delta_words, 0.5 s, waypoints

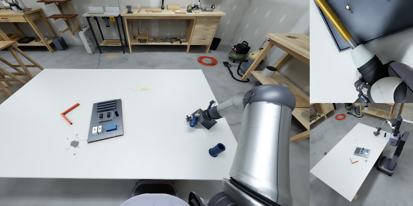R 221 599 393, -81 31 50, 17 93 -32, 0, tips 14 55 98, 18 60 105, 4 32 102, -10 44 100. Base. Head 0 50. Camera 1406, 0 76 65, 100 0 0

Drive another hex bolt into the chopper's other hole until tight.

R right 1 up 1 away 1 tipaway 0t501510494i499494498m500497499r500500500 B500500500
